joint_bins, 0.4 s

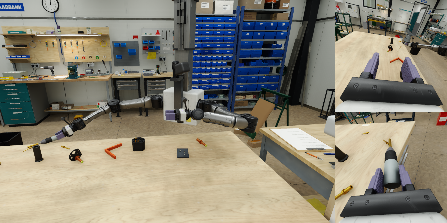R joints 79 67 -100 50 19 -8 -96, 639 -770 42, 84 -43 -33, -46 -89 -1, 37. L joints 89 58 -76 122 -106 12 22, 512 113 310, 50 -87 1, -87 -50 0, 56. Torso joints 138. Base. Camera 1467 603 689, -84 -43 -32, -45 89 -1

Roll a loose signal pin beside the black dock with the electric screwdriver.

125 130 133 136 123 122 130 0 128 128 128 128 128 128 128 151 128 128 128 128
